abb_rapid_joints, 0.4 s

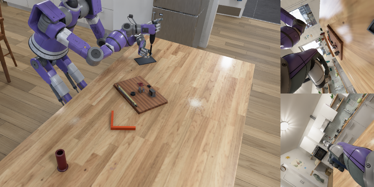R joints 88 -3 -67 89 -23 -48 157, 580 263 1110, 34 94 8, 94 -35 5, 0, tips 66 95 80, 22 37 77, 5 35 75, -11 33 73. L joints 36 18 13 101 88 -65 -145, 568 205 883, 96 -23 -19, 23 97 -2, 0, tips 18 -39 106, 19 -52 108, 7 -45 63, -11 -43 55. Torso joints 383. Base. Camera 1054 -1205 1717, -28 74 -62, 91 41 8
T_ROB_R: MoveAbsJ [87.5,-3.3,-67.0,89.4,-23.0,-48.0,157.2], vmax, fine, tool0;
T_ROB_R: g_MoveTo 0.0;
T_ROB_R: Set_thumb [65.6,95.1,80.0];
T_ROB_R: Set_index [21.6,37.1,77.3];
T_ROB_R: Set_middle [4.8,34.6,74.9];
T_ROB_R: Set_ring [-11.0,32.5,72.8];
T_ROB_L: MoveAbsJ [36.0,18.5,13.0,101.5,87.8,-65.4,-144.6], vmax, fine, tool0;
T_ROB_L: g_MoveTo 0.0;
T_ROB_L: Set_thumb [18.5,-39.1,106.0];
T_ROB_L: Set_index [19.5,-51.6,107.6];
T_ROB_L: Set_middle [6.8,-44.8,62.7];
T_ROB_L: Set_ring [-10.7,-43.0,55.4];
Set_torso [383.1];
Set_base [0.0,0.0,0.0];

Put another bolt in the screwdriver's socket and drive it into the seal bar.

T_ROB_R: MoveAbsJ [87.8,-3.2,-67.0,89.6,-22.4,-48.3,156.7], vmax, fine, tool0;
T_ROB_R: Set_thumb [64.2,95.3,80.1];
T_ROB_R: Set_index [22.1,38.9,70.1];
T_ROB_R: Set_middle [4.9,37.3,67.6];
T_ROB_R: Set_ring [-11.2,34.5,68.3];
T_ROB_L: MoveAbsJ [36.4,18.7,12.9,101.7,87.7,-65.4,-144.0], vmax, fine, tool0;
T_ROB_L: Set_thumb [19.0,-42.9,104.6];
T_ROB_L: Set_index [20.0,-48.3,105.2];
T_ROB_L: Set_middle [6.8,-44.5,63.4];
T_ROB_L: Set_ring [-10.8,-43.0,55.4];
Set_base [-0.1,-0.1,0.0];
